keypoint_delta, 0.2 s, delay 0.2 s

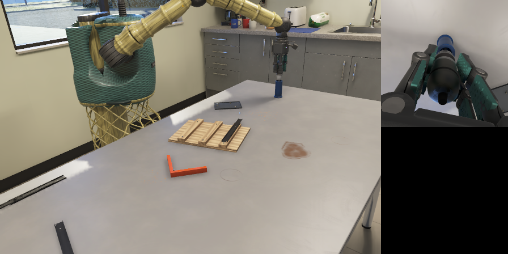R 473 449 1674, 0 100 -1, -66 -1 -75, 33. Base. Camera 1374, -3 42 91, 100 6 0

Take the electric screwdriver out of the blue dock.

R497445494494499493504499509 B500500500
